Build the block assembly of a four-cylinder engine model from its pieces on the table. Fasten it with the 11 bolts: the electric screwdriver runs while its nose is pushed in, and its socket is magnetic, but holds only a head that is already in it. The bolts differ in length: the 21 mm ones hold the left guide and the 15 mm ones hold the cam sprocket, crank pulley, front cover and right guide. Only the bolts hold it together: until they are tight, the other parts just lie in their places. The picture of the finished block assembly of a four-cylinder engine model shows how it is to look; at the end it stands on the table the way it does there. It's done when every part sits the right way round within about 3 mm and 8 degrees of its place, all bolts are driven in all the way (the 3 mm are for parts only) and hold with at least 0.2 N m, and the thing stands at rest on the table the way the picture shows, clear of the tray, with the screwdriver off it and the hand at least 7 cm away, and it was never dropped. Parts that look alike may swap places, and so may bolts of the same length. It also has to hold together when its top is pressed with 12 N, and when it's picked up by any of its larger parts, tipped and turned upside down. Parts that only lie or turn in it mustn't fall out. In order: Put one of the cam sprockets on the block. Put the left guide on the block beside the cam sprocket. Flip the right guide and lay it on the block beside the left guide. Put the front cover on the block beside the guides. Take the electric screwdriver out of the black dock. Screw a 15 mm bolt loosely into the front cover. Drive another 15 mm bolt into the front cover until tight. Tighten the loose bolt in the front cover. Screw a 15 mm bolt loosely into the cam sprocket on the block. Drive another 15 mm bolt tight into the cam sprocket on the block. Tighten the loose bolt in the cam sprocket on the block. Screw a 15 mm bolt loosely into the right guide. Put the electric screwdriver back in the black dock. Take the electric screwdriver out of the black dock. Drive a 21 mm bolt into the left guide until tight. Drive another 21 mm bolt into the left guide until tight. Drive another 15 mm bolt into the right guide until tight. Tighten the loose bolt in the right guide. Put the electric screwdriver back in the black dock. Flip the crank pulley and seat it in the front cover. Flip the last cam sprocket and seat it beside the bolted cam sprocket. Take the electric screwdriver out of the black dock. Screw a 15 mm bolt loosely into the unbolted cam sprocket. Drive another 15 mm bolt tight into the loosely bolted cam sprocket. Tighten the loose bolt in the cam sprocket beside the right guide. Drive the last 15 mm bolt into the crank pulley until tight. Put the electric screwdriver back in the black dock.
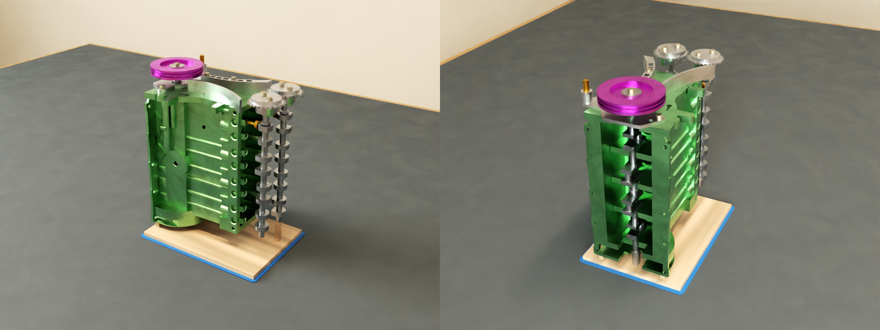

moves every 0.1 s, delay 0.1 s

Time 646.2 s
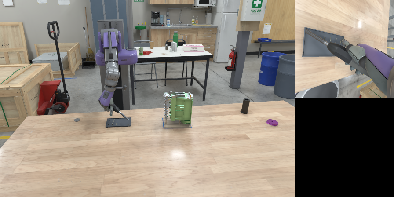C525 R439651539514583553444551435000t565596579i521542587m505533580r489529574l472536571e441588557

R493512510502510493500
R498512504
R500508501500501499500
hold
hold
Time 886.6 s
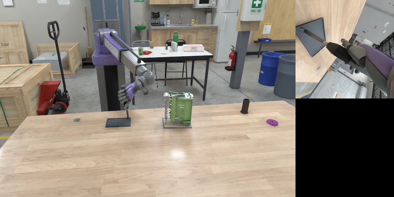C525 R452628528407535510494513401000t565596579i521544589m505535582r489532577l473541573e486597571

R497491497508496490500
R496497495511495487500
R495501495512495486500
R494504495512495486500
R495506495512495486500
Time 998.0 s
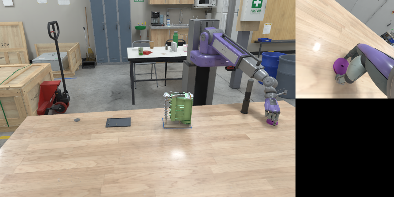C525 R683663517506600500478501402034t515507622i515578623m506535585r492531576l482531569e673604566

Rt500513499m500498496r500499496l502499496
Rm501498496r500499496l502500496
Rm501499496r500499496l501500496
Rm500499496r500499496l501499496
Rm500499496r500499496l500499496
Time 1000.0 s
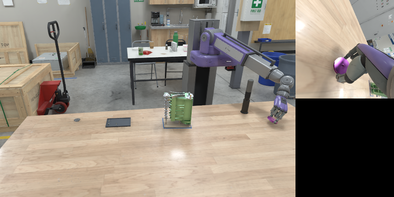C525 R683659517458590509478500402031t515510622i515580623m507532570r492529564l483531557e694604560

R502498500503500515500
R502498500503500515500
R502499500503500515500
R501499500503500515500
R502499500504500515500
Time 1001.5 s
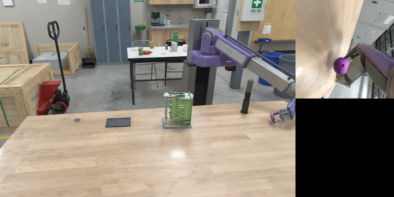C525 R684657516412544519478500402031t515510623i515580623m507532570r492529564l483531557e718622553

hold
Rt499509499
hold
Rt499508499i501490500l501500501
Rt499507499i501491500m500500501r499500500l501500502
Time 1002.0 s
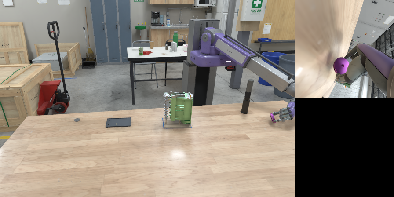C525 R684657516412544519478500402031t515510623i515580623m507532570r492529564l483531557e718622553

Rt499506499i501491500m500500502l501500503
Ri501491500m500500504r499500501l501500503
Rt499505499i501492500r500501502l501500504
Rm500501503
Rm500501503r500500501l500500503
Rt499504499r500500501l500500503
Rm500500502
Ri500492500
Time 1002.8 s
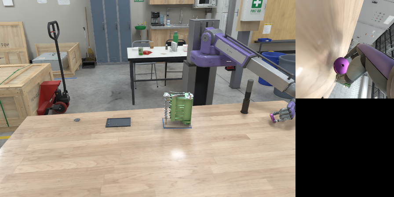C525 R684657516412544519478500402032t515510622i515581623m507533576r492530569l483531562e718622553

Rm500500501
R500500500r499500500
hold
R499500501i501492500l501500502
hold
Rm500500501
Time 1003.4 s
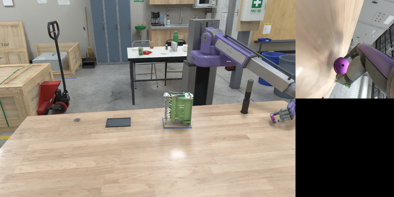C525 R684657516412544519478500402032t515510622i515581623m507533577r492530570l483531562e718622552

Rr500500499
hold
hold
hold
R500499500
R500500500
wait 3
Rt500504500
hold
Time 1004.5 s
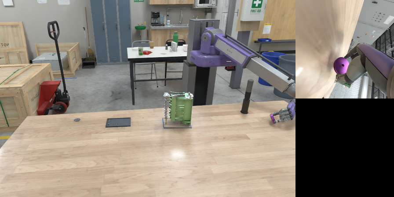C525 R684658516412544519478500402032t515510622i515581623m507533578r492530571l483531563e718623552

hold
Rt500505499
hold
hold
R499500501
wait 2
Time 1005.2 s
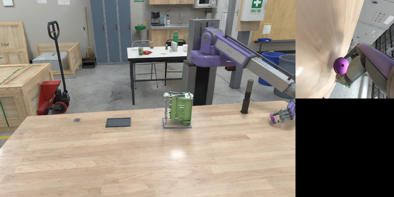C525 R684658516412544519478500402032t515510622i515580623m507533578r492530571l483531563e718623552

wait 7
R498500500i500493500
hold
hold
hold
hold
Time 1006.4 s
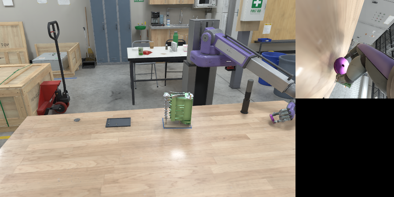C525 R684658516412544519478500402032t514510622i515581623m507533578r492530571l483531563e718623552

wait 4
R499500500
Rt501504500
hold
hold
Rt502505499
hold
hold
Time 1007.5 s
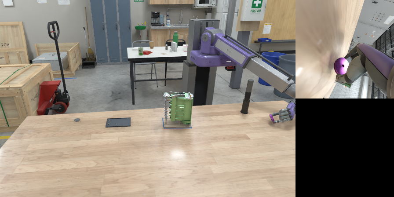C525 R684658516412544519478500402032t514509622i515580623m507533578r492530571l483531563e718623552

hold
R500500501
R502500500
R503499500
R504499499
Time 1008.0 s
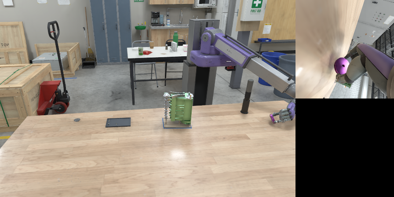C525 R684658516412544519478500402032t515510622i515581623m507533578r492530571l483531563e718623552

R504499499
R505499499t500504500
R505499500
R504499500
R504499500
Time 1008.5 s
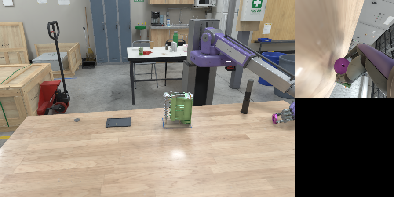C525 R687658515412544519478500402032t515509623i515580623m507533578r492530571l483531563e721623552

R504499499t500505499
R505500499
R504500500
R504500500
R504500500
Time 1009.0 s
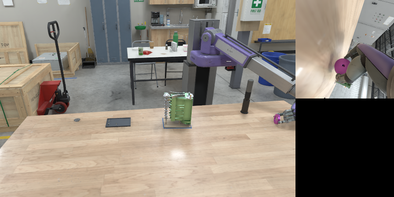C525 R690659515412544519478500402032t515510622i515580623m507533578r492530571l483531563e723624551

R504501499
R504502499
R504502500t499504500
hold
hold
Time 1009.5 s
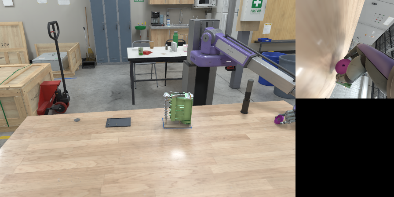C525 R692660514412544519478500402032t515510623i515580623m507533578r492530571l483531563e726625550

hold
hold
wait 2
Rt501505499
R499500500t500503500i500496500r500500499
Rt500501500i500499500r500500499l500500501
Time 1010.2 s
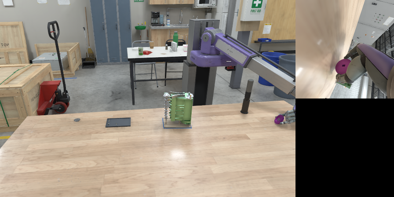C525 R692660514412544519478500402032t515510622i515580623m507533578r492530571l483531563e725625550

Rt500499500i500501500r499500500l500500499
R499499501t500499500r499500500l501500500
Rt500498500i500501500r501500500l501500500
Ri500501500r501500500
Rt500495500i500504500
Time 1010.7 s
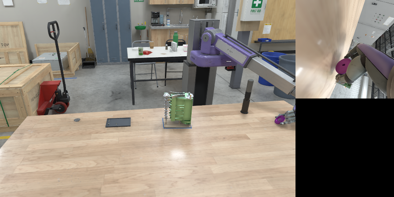C525 R692660514412544519478500402035t514507623i515582623m507533578r492530571l483531563e725625550

Rt500495499i500508499m500501503r499501503l500500502
Rt500497499m499502506l500500504
Rm499502507r499501503l500500504
Rt500501500m500501504r500501503
Rm500501503r500501503l500501503
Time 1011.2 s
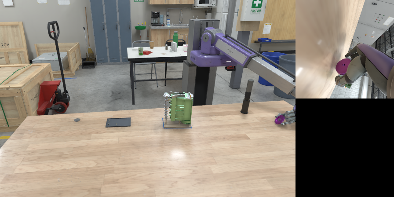C525 R692660514412544519478500402044t514503622i515590622m506535585r491531575l483530566e725625550

Rm500501502
Rl500501502
Rm500501501r500500501l500501502
hold
Rl500501502
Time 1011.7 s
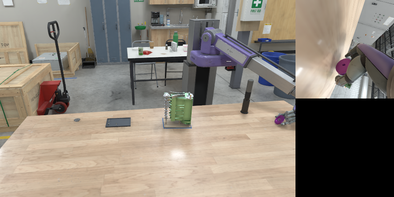C525 R692660514412544519478500402044t514504622i515590622m506536587r491532578l482532570e725625550

hold
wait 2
R502496500
R506491499
R508484498
R507479498
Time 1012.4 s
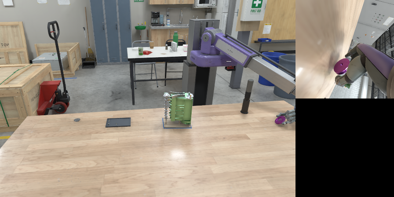C525 R694657514412544519478500402044t514504622i515590622m506536587r491532579l482532570e727622550

R504481499
R502488500
hold
hold
hold
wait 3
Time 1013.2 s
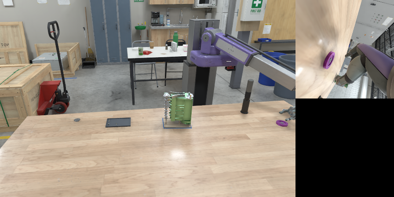C525 R696652514412544519478500402044t514504622i515590622m506536587r491532579l482532570e729618549

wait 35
B493499500
B479496500
R498497503 B465494500
B454492500
B447491501
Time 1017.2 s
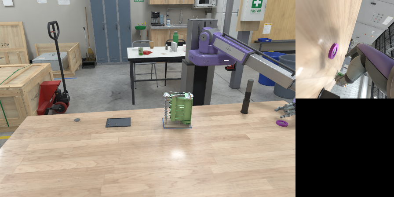C525 R692652527412544519478500402044t514504622i515590622m506536587r491532579l482532570e724618563

B445491501
B450491500
B460493500
B472495500
B487498500
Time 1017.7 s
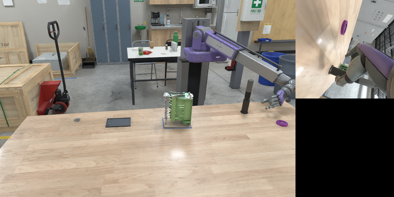C525 R685652550412544519479499402044t514504622i515590622m506536587r491532579l482532570e719618584

hold
hold
hold
hold
hold
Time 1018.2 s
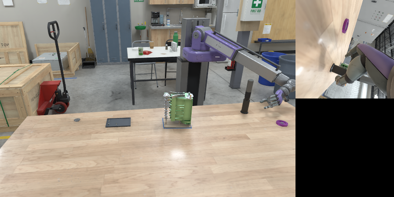C525 R685652551412544519479500402044t514504622i515590622m506536587r491532579l482532570e718618587

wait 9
Rt501499500i501502500m500501502
Rt501496500i502505499m499508514
Rt500491500i506509498m498526529
Rt500489500i506511497m499554532
Rt500490500i506508498m501554522
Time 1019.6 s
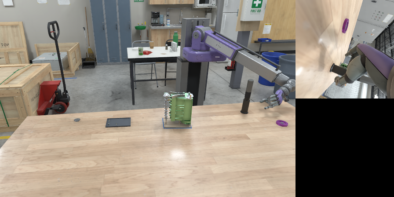C525 R685652551412544519479500402056t515500622i517596621m505545602r491532579l482532570e718618587

Rm502538507
Rt500498500m501520500
hold
hold
hold
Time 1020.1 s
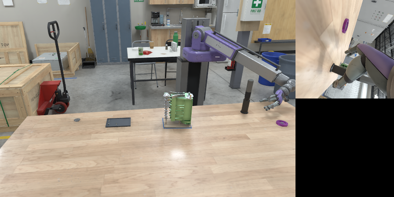C525 R685652551412544519479500402093t515490622i523603619m506604623r491532579l482532570e718618587

hold
R499499500500500499500t500502500i500499500m500499499
R501498494500498494500t500505500i500496501m500496499
R502497488500495487500t500508500i500493502m500492500
R502496483501493482500t500510500i500491503m500490500
R502495482501493481500t500508500m500494500
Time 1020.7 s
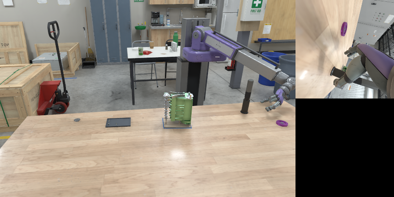C525 R686652547419556515484503401083t515498622i523596621m506597623r491532579l482532570e714612585

R502495481500493481500i500494501m500495500
R502495481500492480500t500504500i500498500m500496500
R501497482500492480500i500499500
R501497482500493481500t500510500i500495501m500494500r500499497l501500499
R501497482500493481500t500501500i500499501m500499500r500500499l500500501
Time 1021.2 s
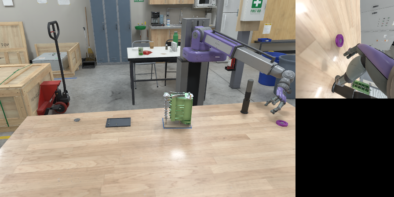C525 R688652538437577507497507400071t515505622i523591622m506591623r491532579l482532570e705603582

R501498481500493481500l500500501
R501498481500492480500
R502497481500492480500
R501497481501493480500
R501499481501493481500
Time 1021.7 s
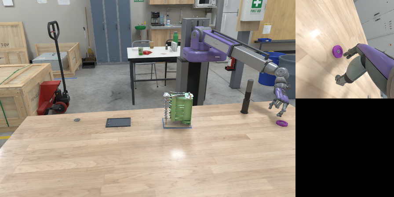C525 R691652528465593502512507401070t515505622i523590623m506590623r491532578l482532570e691596576

R501500482501493480500
R501499482500493481500
R501498484500494483500
R501499486500495486500
R500500492500497490500
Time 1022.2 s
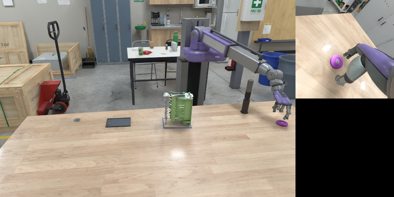C525 R693652518496600501525502403070t515505622i523590623m506590623r491532578l482532570e675595566

R499499497
hold
hold
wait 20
R499499500
R501506497
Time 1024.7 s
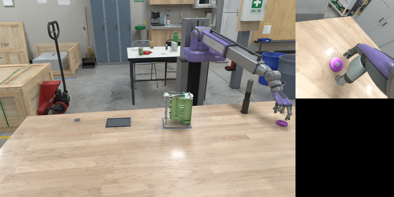C525 R693652517500600501526501403070t515505622i523590623m506590623r491532578l482532570e673596565

R505515492500499500500
R506520492
R504519495
R501515498
R499512500
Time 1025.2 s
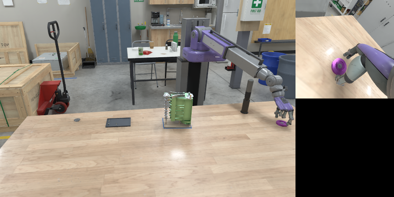C525 R695659514500600501527501404070t515505622i523590623m506590623r491532578l482532570e675602562

R498507501
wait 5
Rt500499500
hold
R499500501
R499502501t500501500i500499500m500498500
Rt500505500i500496500m500495500
